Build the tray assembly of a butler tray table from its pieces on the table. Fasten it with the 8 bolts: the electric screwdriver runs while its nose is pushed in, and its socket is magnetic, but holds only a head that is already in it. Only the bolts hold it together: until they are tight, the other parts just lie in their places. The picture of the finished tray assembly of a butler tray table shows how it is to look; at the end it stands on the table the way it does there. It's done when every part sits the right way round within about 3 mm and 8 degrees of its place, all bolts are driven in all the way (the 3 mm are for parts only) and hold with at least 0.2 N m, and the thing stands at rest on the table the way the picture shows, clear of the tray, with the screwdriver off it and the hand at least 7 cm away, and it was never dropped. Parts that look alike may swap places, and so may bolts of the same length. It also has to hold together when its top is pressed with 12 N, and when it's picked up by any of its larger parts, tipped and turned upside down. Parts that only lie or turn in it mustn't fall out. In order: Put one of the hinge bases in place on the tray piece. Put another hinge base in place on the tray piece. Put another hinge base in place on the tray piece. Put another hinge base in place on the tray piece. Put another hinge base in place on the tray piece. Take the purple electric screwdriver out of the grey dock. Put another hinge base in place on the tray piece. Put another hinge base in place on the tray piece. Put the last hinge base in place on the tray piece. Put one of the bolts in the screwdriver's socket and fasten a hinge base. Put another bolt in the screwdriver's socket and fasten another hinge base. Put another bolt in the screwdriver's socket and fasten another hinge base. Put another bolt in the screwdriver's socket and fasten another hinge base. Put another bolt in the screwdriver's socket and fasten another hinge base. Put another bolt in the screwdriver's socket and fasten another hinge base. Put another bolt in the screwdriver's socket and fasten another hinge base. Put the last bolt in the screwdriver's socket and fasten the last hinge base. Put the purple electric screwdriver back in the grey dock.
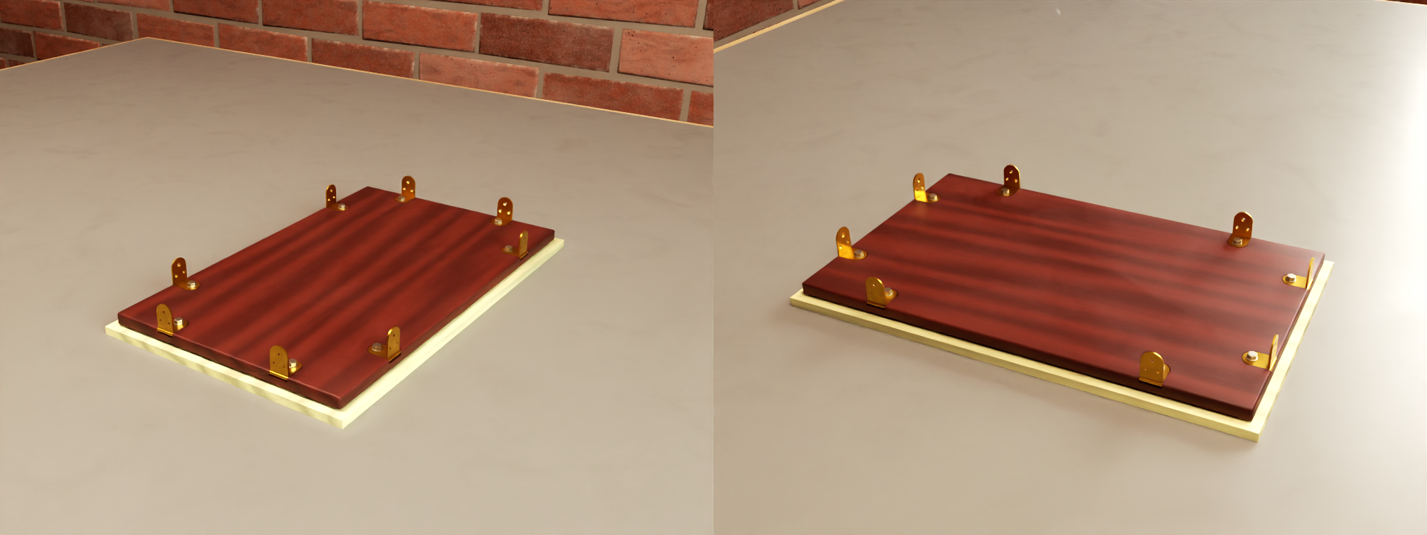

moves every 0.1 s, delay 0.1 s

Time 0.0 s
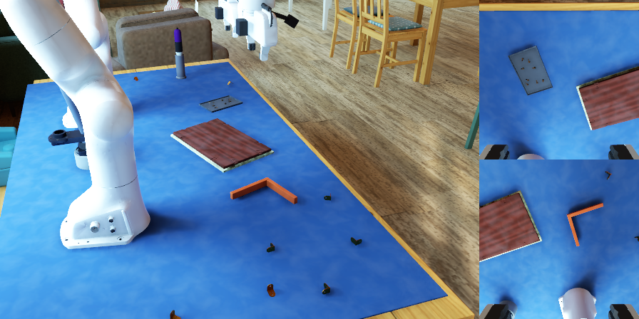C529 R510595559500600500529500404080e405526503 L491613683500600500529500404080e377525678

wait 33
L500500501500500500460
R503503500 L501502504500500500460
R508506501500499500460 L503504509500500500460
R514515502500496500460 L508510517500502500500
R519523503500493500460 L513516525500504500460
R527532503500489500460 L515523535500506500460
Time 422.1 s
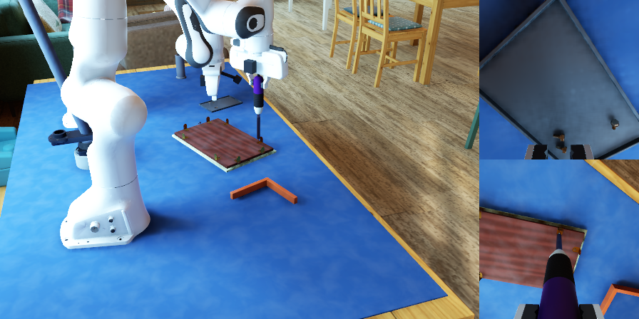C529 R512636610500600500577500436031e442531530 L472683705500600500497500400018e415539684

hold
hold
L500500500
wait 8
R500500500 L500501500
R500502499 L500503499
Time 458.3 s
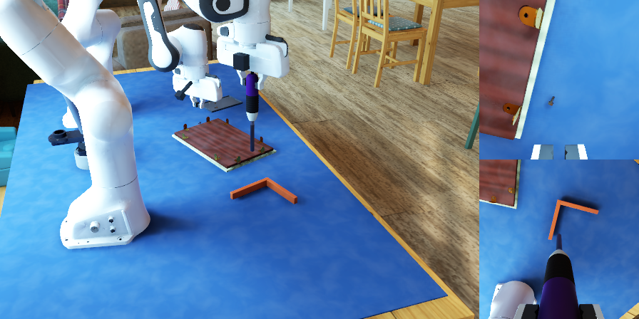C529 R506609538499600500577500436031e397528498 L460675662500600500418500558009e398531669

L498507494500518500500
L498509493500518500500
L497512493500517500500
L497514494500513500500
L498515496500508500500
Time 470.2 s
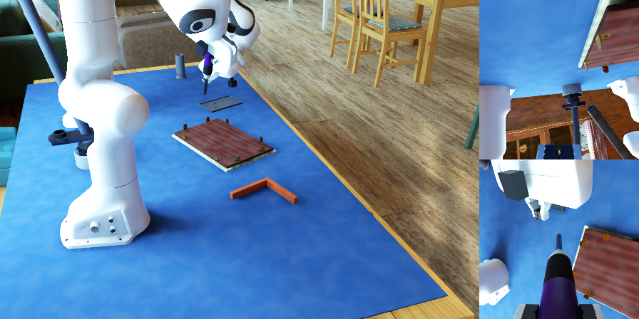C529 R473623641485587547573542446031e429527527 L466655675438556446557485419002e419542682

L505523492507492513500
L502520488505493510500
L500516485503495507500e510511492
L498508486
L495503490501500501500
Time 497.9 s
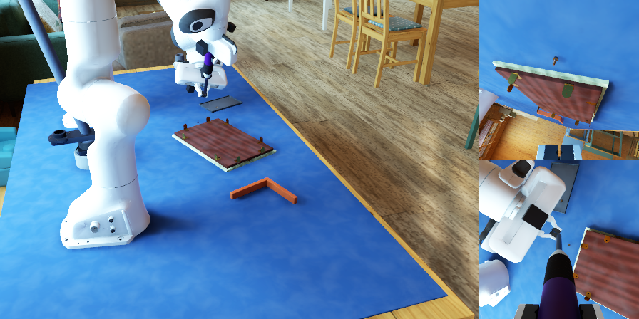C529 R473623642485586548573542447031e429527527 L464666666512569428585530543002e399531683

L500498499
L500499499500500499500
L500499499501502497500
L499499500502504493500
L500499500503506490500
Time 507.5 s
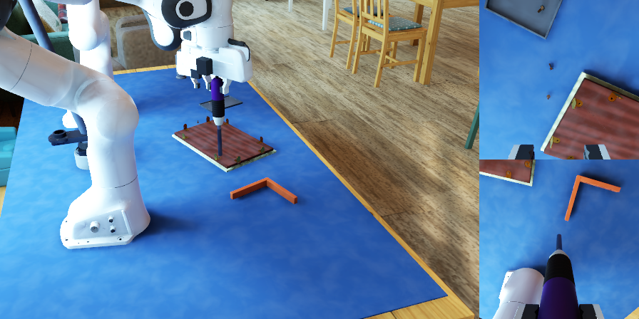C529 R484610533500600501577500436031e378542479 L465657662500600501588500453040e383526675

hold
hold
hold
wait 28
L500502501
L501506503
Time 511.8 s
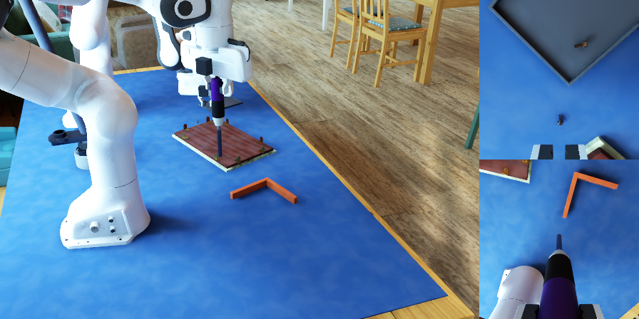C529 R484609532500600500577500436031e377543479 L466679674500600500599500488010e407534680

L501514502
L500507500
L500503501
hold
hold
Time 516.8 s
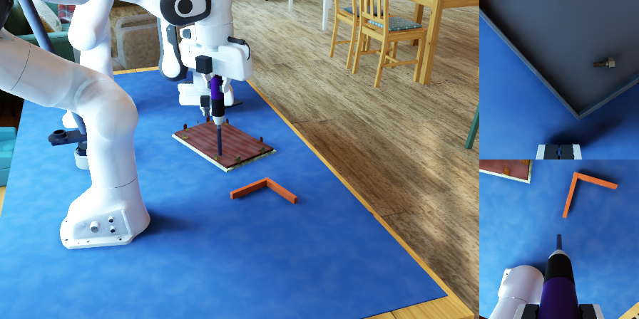C529 R484608532500600500577500436031e377543479 L467688675500600500600500494002e416540680

R497486525503500501500 L502468499496497499500
R496494540505500502500 L503456500492494499500
R496503550506500502500 L501449501488490500500
R494510554507500502500 L500445501486488499500
R493511554509500502500 L500446499485489500500
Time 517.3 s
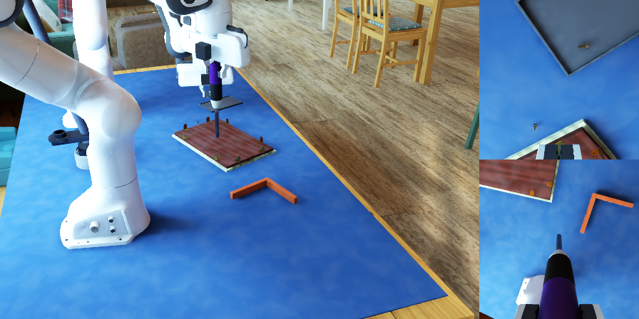C529 R483604548498600506576505436031e383538480 L467670675502599490600498503002e396530681

R494511554509499502500 L500445497485489501500
R495510554509499502500 L499444497485489501500
R494511554508500503500 L496442499485490501500e450498489
R493511554509500503500 L493449503484490502500
R493511553509500502500 L489485509484490503500
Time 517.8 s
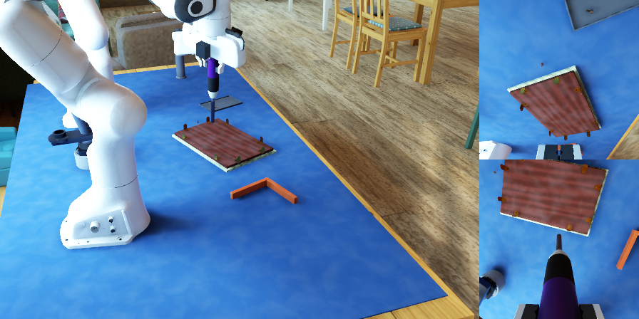C529 R480611577493598520576518438031e399530487 L466640674507593465597502524002e368525672

R495510552509500502500 L486525512484490503500
R496510554508500502500 L487549511483490504500
R496510556508500502500 L492552507484490504500
R493510556508500502500 L498551499485491505500
R492510554509500502500 L502547490487492504500
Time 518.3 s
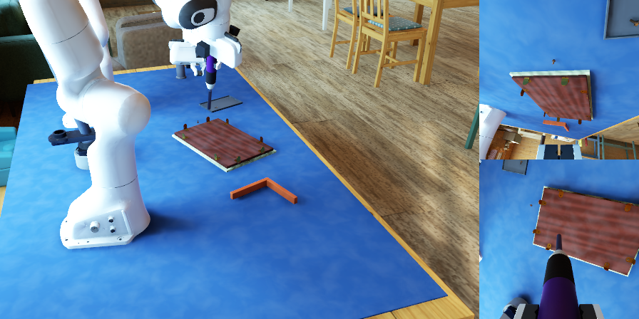C529 R477617609489593535575531441031e415525502 L460653679511578439590519539002e378525680

R493509551509500502500 L505537481489494503500
R495509546508500502500 L506526476492495503500
R496507540506501501500 L507513478
R496505534505501501500 L505504483499499500500
R497503526 L504499490
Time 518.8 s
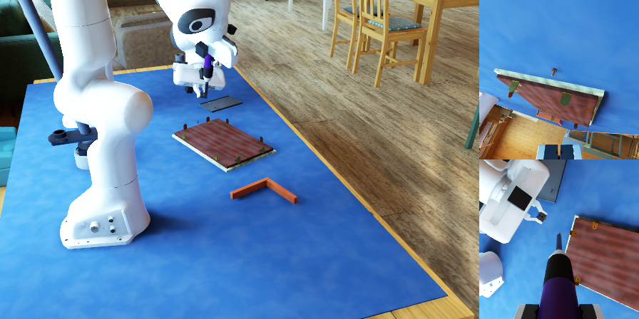C529 R473622634486588546574540446031e426526521 L463668669512569429585530543002e400531687

R498502519 L502499495
R499500511
R501499505
R501499502
L500500500
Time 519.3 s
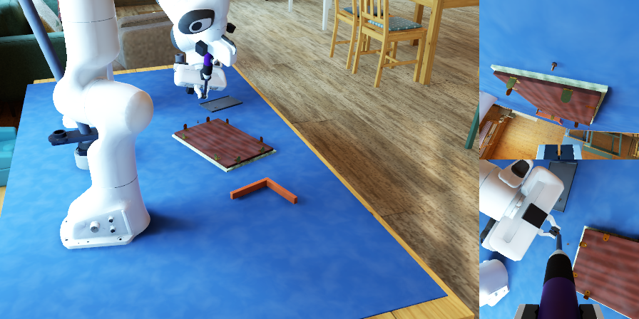C529 R473623642486587548573542446031e429527527 L464668667513569429585529543002e400531686

R500499500501500500500
hold
hold
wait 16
L501498498
L501496497
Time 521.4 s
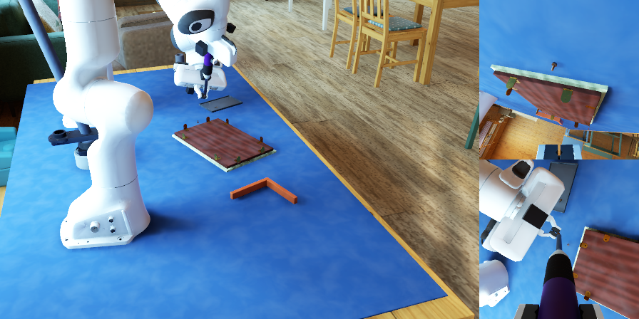C529 R473623642486587548573542446031e429527527 L464668667513569429585529544002e400531686

L502495497
L501495498
L501497498
L500498499
L499499499
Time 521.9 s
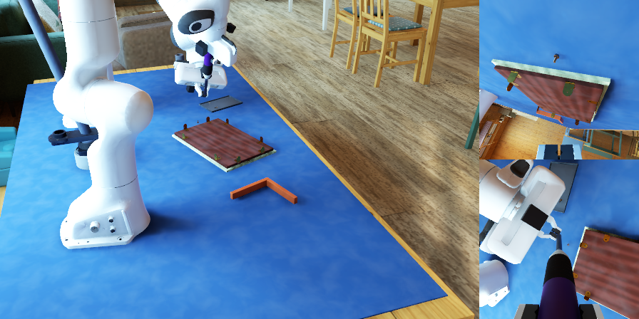C529 R473623642486586548573542446031e429527527 L465666665513569429585529543002e398530685

L499499499500501498500
L499500499501503495500
L500499500503505492500
L501499501504507489500
L502499500504508487500
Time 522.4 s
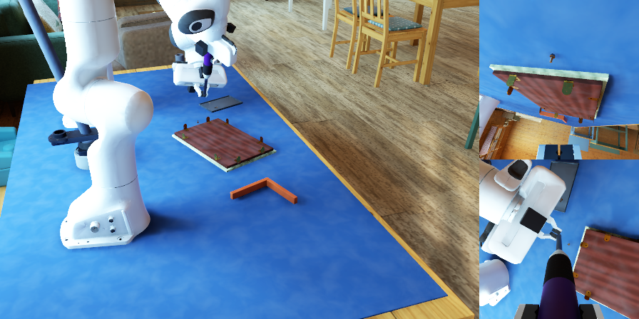C529 R473623642485586548573542447031e429527527 L464665665515569429589522540002e397530685

L502499500504508487500
L503499500504508488500
L503497500502505493500
L502496499
L501496498
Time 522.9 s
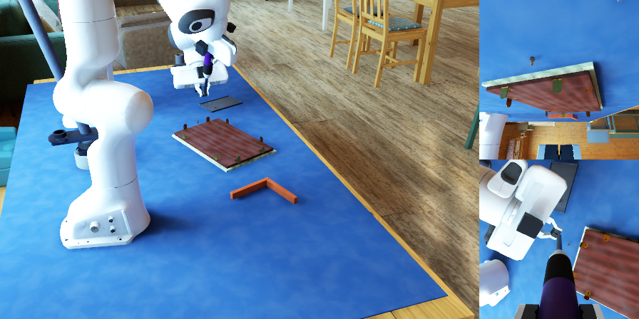C529 R473622641486586548573542447031e429527527 L466665666520570432596500529001e396530684

L501496497
hold
L500497499500500499500
R499502501 L500499500
L500501501
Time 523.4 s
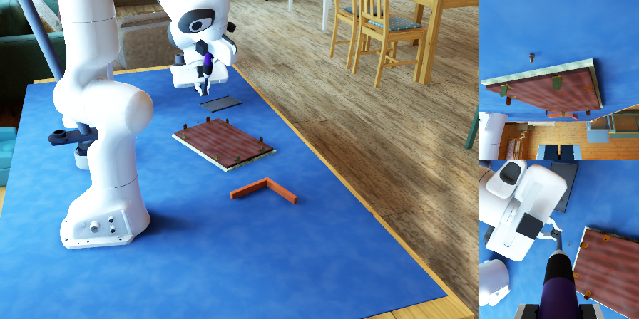C529 R473622641485586548573542447031e429527527 L466664665521570432596500529002e395529683

L500502501
L500501502
hold
L500500501
hold
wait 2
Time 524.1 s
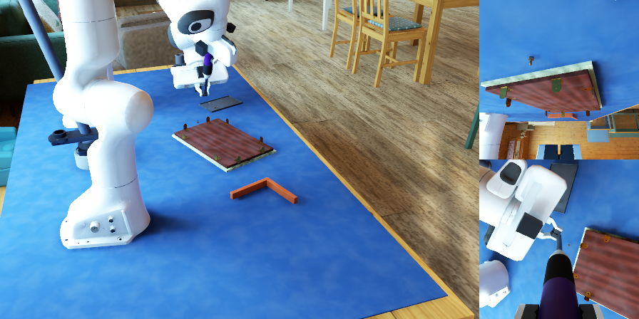C529 R473623642486586549573542447031e429527527 L466665666521570432596500529002e396530684

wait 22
L500501500500500500515
L500501500500500500508
hold
hold
hold
hold
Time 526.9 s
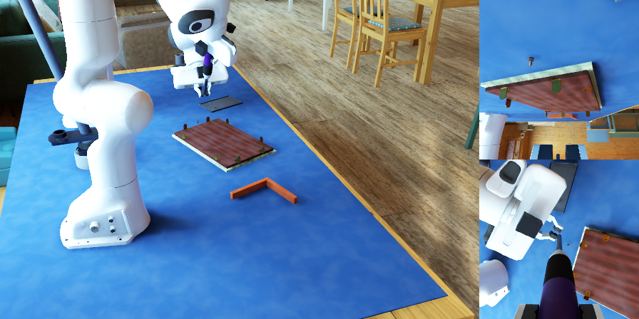C529 R473623642486587548573542446031e429527527 L466665666521570432596500529010e396530684

R500497499
R501493498
R500490494499500500500
R495489486496500499500
R487492480492500497500
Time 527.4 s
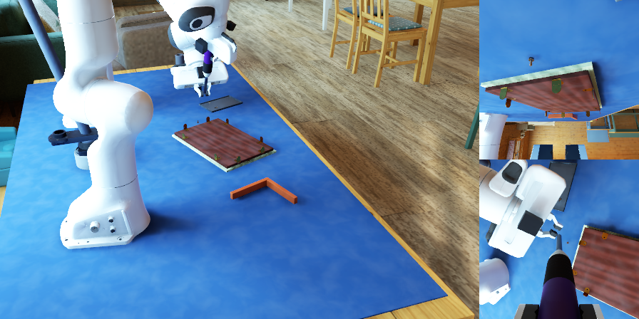C529 R473620640486587547573541446031e428527525 L466665666521570432596500529010e396530684

R478499478487500496500
R473507479484499495500
R472510481484499495500
R473513482484500495500
R476515484484500496500
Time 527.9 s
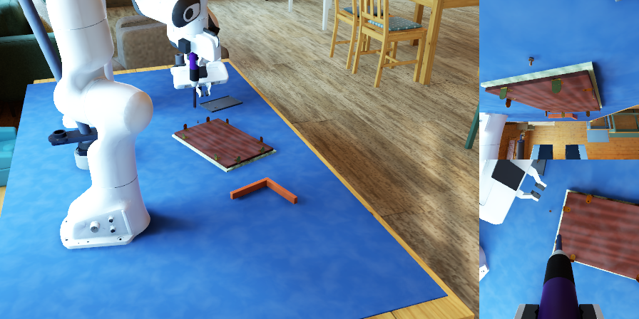C529 R462622630493596525576522438031e422525518 L466665666521570432596500529010e396530684

R479519486485499496500
R485522489488499497500
R490522493492500498500
R496520496
R499513499499500500500
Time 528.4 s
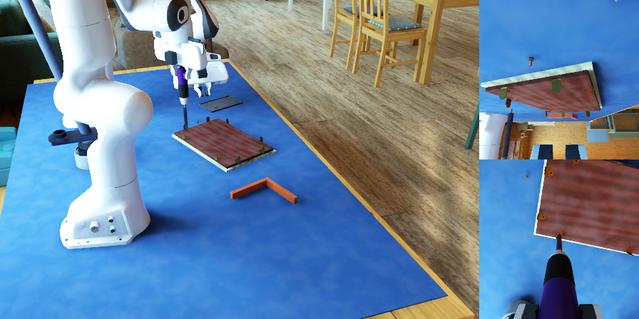C529 R452633623500600501576501435031e422526521 L466665666521570432596500529010e396530684

R500507500
R500502501
hold
hold
hold
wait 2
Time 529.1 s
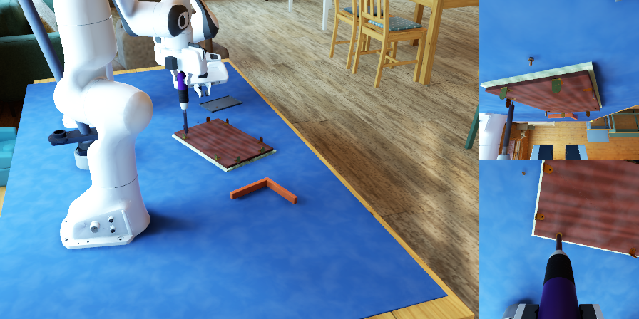C529 R452636623500600501577500436031e423526524 L466665666521570432596500529010e396530684

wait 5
R500500500
R500502499
hold
R500501499
R500501500
R500501500
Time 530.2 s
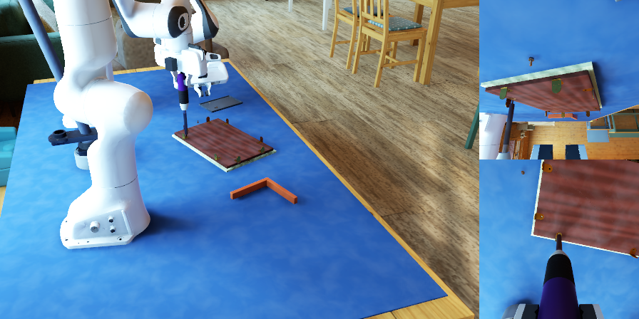C529 R452637623500600501577500436031e424526524 L466665666521570432596500529010e396530684

R500501500
R500501500
R500501500
R500501500
hold
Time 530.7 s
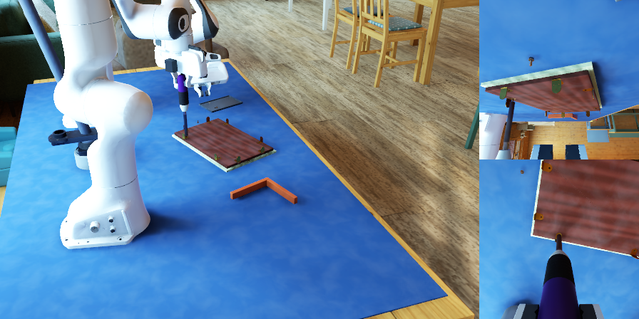C529 R452638622500600501577500436031e424526524 L466665666521570432596500529010e396530684

hold
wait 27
R500500500
R500501500
hold
R499501500
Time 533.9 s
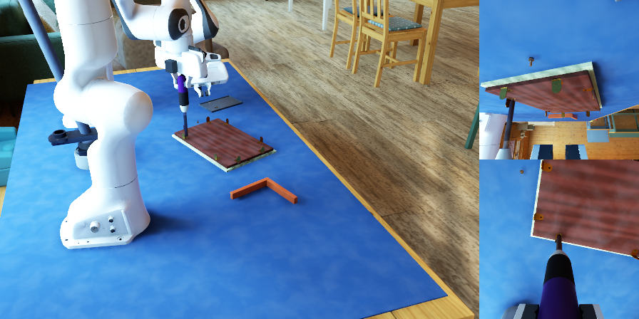C529 R452639622500600501577500436031e424526525 L466665666521570432596500529010e396530684

hold
hold
R500501500
hold
hold
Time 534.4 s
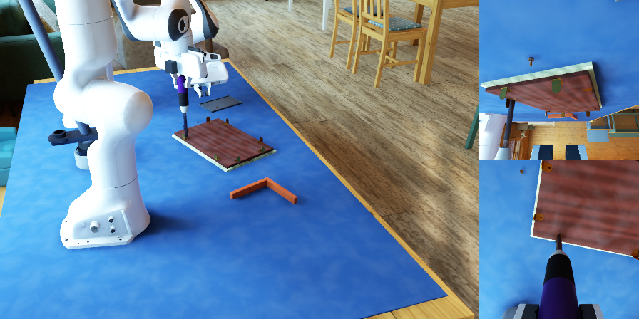C529 R452639623500600501577500436031e424526525 L466665666521570432596500529010e396530684

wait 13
R500503500
R500504500
R500505500
R500505500
hold
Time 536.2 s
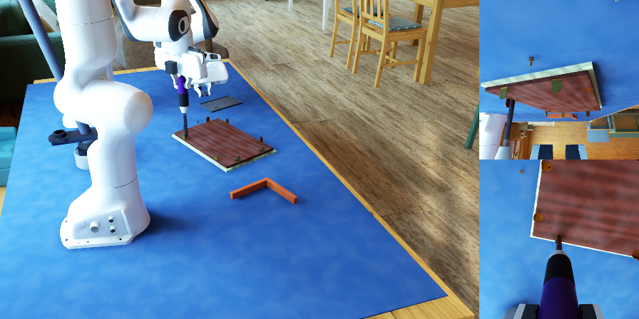C529 R452640623500600500577500436031e424526525 L466665666521570432596500529010e396530684

R500504500
R500505500
hold
R500505500
hold
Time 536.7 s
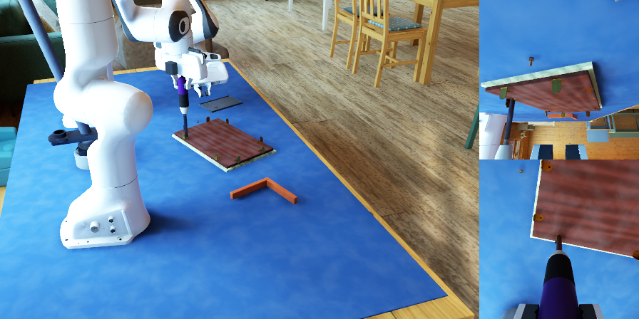C529 R452640623500600500577500436031e425527526 L466665666521570432596500529010e396530684

hold
R499505499
hold
R500505499
hold
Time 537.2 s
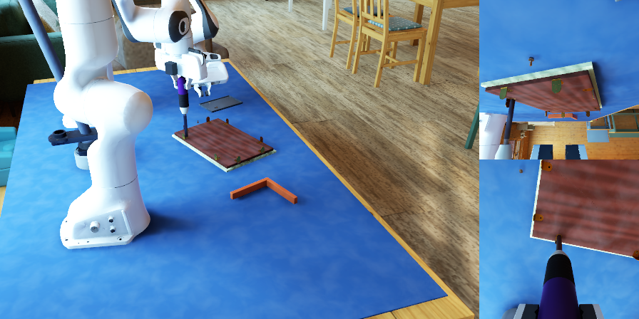C529 R452640623500600500577500436031e425527526 L466665666521570432596500529010e396530684

hold
R500505500
hold
hold
R500505499
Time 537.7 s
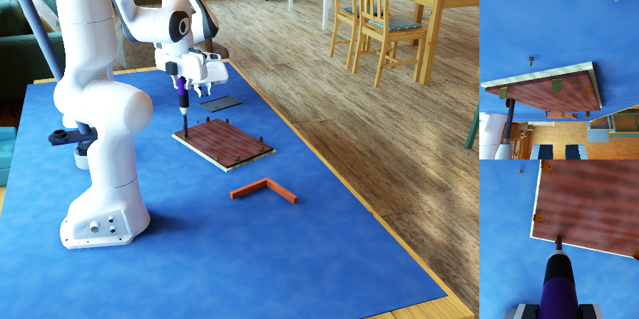C529 R452641623500600500577500436031e425527526 L466665666521570432596500529010e396530684

hold
hold
hold
R500505499
hold
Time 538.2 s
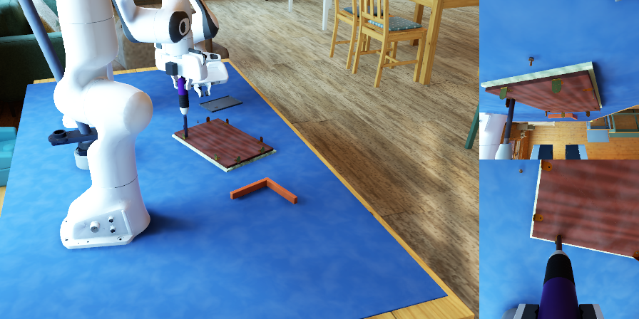C529 R452641623500600500577500436031e425527526 L466665666521570432596500529010e396530684

R501505499
hold
R501506500
hold
hold
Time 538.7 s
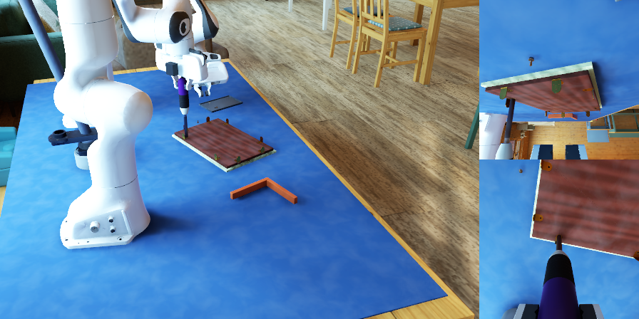C529 R452641623499600500577501436031e425527526 L466665666521570432596500529010e396530684

hold
hold
hold
R500506499
hold
